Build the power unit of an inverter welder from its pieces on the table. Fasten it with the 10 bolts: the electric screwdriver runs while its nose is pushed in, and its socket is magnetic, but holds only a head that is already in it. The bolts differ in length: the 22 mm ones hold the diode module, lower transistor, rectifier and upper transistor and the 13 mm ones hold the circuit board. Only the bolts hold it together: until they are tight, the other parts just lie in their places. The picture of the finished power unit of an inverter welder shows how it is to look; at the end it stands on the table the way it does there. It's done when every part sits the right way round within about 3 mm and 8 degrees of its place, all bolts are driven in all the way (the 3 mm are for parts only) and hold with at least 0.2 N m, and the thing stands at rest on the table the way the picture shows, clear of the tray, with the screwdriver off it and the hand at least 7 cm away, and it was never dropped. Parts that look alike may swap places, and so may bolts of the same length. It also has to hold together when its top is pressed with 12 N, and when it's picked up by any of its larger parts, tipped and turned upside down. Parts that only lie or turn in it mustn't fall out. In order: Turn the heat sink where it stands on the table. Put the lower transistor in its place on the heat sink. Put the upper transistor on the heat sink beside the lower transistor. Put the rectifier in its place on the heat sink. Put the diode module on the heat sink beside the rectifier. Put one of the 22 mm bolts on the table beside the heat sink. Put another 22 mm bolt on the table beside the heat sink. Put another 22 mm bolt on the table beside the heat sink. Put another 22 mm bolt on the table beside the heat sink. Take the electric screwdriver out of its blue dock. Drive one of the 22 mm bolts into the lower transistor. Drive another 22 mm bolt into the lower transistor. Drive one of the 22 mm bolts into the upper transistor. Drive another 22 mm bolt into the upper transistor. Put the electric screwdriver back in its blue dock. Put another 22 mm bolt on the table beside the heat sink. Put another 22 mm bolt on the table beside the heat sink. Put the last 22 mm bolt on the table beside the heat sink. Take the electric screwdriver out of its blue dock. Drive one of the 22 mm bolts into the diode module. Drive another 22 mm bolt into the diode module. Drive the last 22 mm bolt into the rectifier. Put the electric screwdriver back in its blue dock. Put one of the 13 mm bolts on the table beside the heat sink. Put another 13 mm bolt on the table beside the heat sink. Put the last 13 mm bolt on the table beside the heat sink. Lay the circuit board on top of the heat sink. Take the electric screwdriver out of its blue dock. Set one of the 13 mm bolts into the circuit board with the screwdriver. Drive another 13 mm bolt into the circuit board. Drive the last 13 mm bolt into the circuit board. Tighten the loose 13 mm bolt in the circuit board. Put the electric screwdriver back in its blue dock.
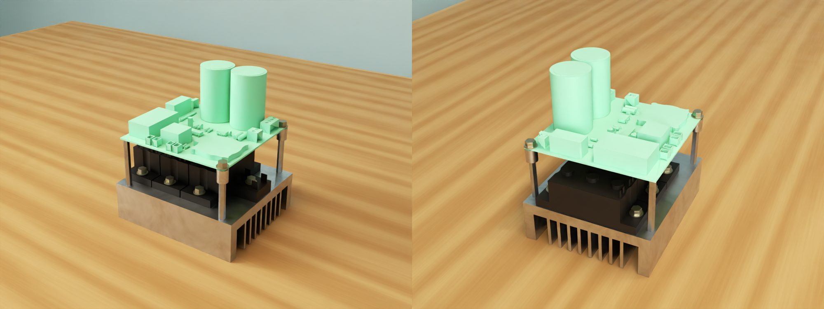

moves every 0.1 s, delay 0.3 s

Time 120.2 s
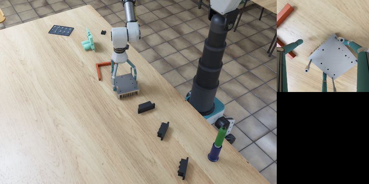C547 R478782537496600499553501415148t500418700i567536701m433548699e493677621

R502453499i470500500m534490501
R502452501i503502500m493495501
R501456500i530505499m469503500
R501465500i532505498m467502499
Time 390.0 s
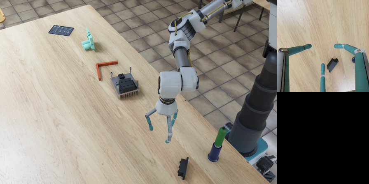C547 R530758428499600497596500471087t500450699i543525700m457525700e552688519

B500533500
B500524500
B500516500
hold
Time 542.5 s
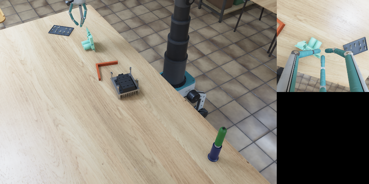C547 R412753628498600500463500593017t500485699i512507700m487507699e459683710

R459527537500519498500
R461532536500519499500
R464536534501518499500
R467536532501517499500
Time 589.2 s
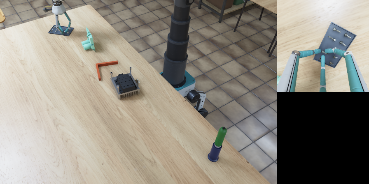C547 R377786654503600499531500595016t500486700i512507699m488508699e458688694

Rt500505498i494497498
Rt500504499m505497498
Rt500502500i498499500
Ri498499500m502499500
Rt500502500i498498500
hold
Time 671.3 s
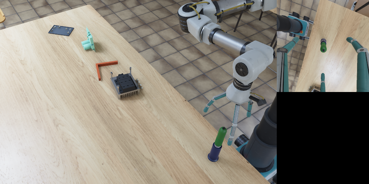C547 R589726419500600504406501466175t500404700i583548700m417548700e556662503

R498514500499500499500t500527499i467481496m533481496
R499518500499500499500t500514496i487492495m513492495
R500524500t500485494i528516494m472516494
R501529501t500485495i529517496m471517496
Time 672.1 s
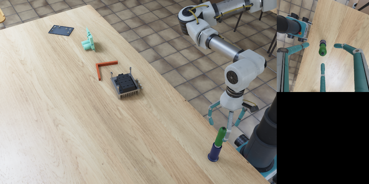C547 R588738419503600501406503466106t500437700i550529701m450529701e558669508

R502537499t500505500i495498500m504498500
R502537499t500509500i492496500m508496500
R502538499t500512499i490494500m510494500
R502536500t500512488i490494491m510494492
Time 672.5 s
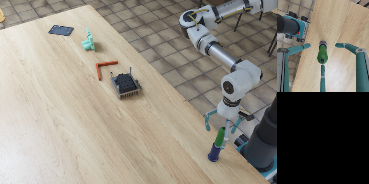C547 R588750419503600501406503466098t500445700i548527700m452527700e560674508

R502531499t500512477i490494480m510494481e506511501
R502524500t500511472i490494470m510494470
R502517500t500504496i497498498m504498498
R501512500t500510496i488493495m512493495
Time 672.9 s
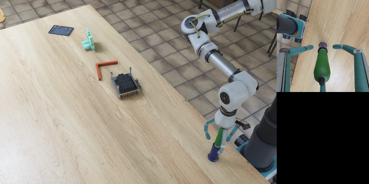C547 R588763419503600501406503466071t500459696i536521697m463521697e563680509

R501508500t500519489i478487487m523487487
Rt500524481i471483475m529483475
Rt500494497i504503493m497503491
Rt500488500i507505494m493505493
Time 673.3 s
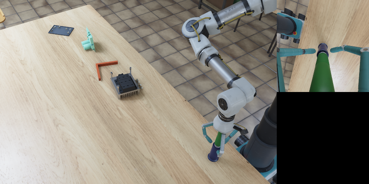C547 R588770419503600501406503465046t500471677i525515681m475514681e564682508

R503499500t500487500i508506494m492506494
Rt500495500i505503499m495503499
Rt500501500i500500501m500500501
Ri499499502m502499502
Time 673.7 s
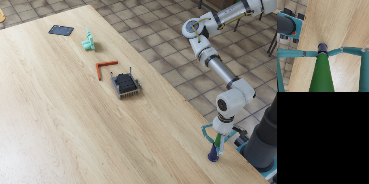C547 R588771419503600501406503465038t500474667i521512667m478513667e564683508

hold
hold
hold
hold
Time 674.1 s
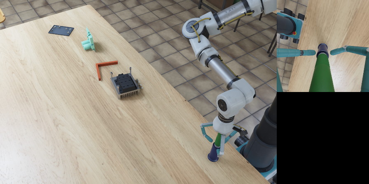C547 R588771419503600501406503465047t500470667i526515667m474515667e564683508

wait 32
Rt500502500i498499500m502499500
hold
Rt500504498i495497498m505497498
Rt500506497i493496497m507496497
Rt500504499i496497499m504497499
Rt500504499i496497499m504497499
Rt500502501i498499501m502499501
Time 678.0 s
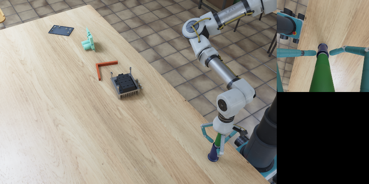C547 R588771419503600501406503465040t500473667i523513667m477513666e564683508

Rt500504500i496498500m504498500
Ri496498499m504498499
Rt500505499i495497499m505497499
hold
Rm505497498
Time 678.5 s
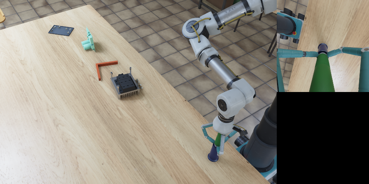C547 R588771419503600501406503465026t500480666i517509666m483510666e564683508

Ri495498498
R501500499
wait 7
Rt500508496i492495495m510495496
Rt500515492i484491490m517491491
Rt500519488i479488486m522488486
hold
hold
hold
hold
hold
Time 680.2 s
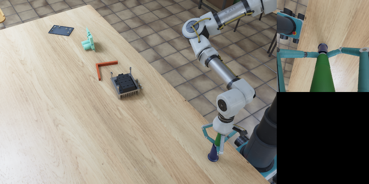C547 R588771419503600501406503466023t500482665i515509665m484509665e564683508

hold
hold
hold
hold
hold
Rm522488487
hold
hold
hold
hold
hold
hold
hold
hold
hold
hold
Rt500517490i479489487
hold
hold
hold
hold
hold
hold
Rm522489487
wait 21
R501496499i478490487
R501492499
R501485499
R501478500i478489486
R502469500m522489486
R502462500
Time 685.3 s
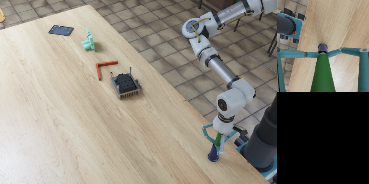C547 R588770419503600501406503465023t500483665i515509665m485509665e564683508

R502455499
R501451500500499500500e489477500
R500452503500496500500
R497456507500492501500
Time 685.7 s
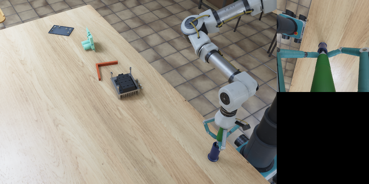C547 R588761419503600500406503466023t500483665i515509665m485510665e562680509

R494465512500486503500
R490473517500480504500
R486484523500474505500
R482492527500469506500
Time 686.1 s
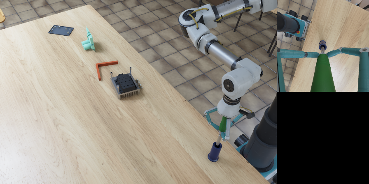C547 R587746420502600500408502460023t500483665i515509665m485510665e559672509

R479497529500465507500e495483533
R478498529501464507500
R477498528501463507500
R476499527502463507500
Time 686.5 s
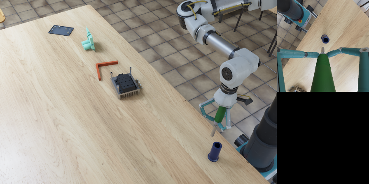C547 R581741428496600499424497435023t500483665i515509665m485510665e557667516

R475499527503463507500i478490486
R474499528503463508500
R476500529504463508500e504484536
R477499531504463508500
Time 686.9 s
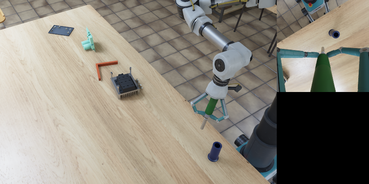C547 R572741438489599497459493409023t500483665i515509665m485510665e556661527

R477499532505463508500
R478500533505463508500
R479500534506464508500
R480500534506464509500
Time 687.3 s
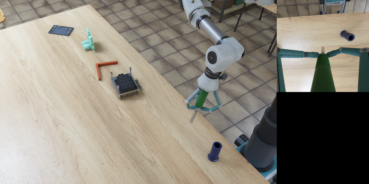C547 R562741448482598495501495400023t500483665i515509665m485510665e557657538

R481499535507464509500
R483499535508464509500
R484499536509464509500e517486538
R485499536509464509500
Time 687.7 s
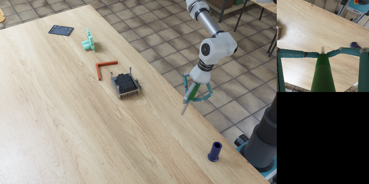C547 R554742459475597492543503410023t500483665i515509665m485510665e561653551

R487500536510464508500m522488486
R488500537510464508500
R489500536510465508500
R490500534510467509500
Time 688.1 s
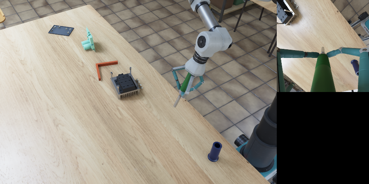C547 R547742471470595490575517436023t500483665i515510665m485510665e566649563

R493500530510471508500i477490486
R494499524509476507500t500516491
R497499518506483505500
R498499512504489503500
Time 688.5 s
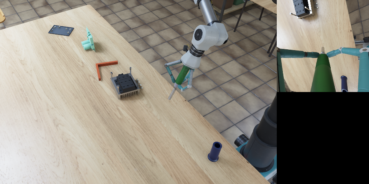C547 R543742482465593488591530472023t500483665i515510665m485510665e574646574

hold
hold
R502498500501499500500
hold
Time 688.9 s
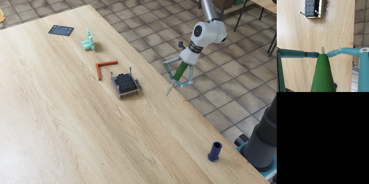C547 R541742488463592487593537493023t500483665i515510666m485510665e579644580

hold
hold
B500499500
B500492500
R501498500m523489486 B500480500
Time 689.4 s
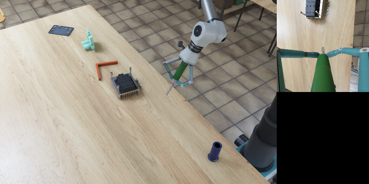C547 R541742489463592487593537494023t500483665i515510666m485510665e579644581

B500467500
B500456500
Rt500515491 B501449500
Ri477489485 B501445500
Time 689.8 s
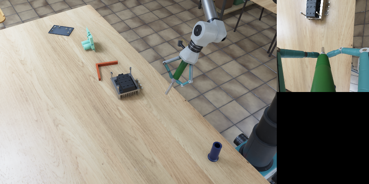C547 R540742490462592488593537495023t500483665i515510666m485510665e578644584

B500446500
B500450500
B501456500
B501463500
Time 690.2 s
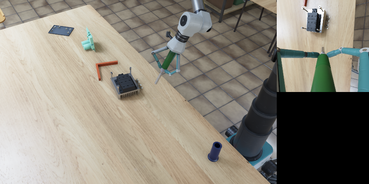C547 R526743511463592488593537494023t500483665i515510666m485510665e567644603

B500472500
B500483500
hold
hold
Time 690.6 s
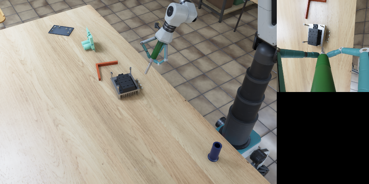C547 R515743527463592487593537494023t500483665i515510666m485510665e553645617

hold
hold
Rm523488485
hold
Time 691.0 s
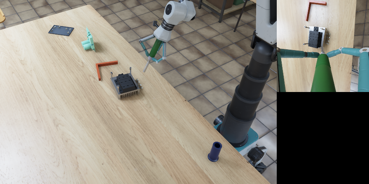C547 R514742529463592487593537494023t500483665i515510666m485510665e551645621

hold
hold
hold
hold
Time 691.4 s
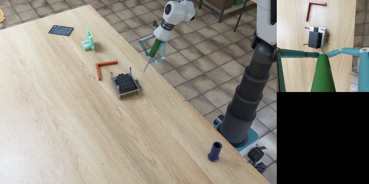C547 R513742530463592488593537494023t500483665i515510666m485510665e552644622

hold
hold
hold
R501499501
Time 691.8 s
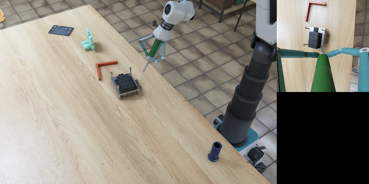C547 R513743530463592487593537494023t500483665i515510666m485510665e552644622

R501502501
R502506501
R502510501
R502513501
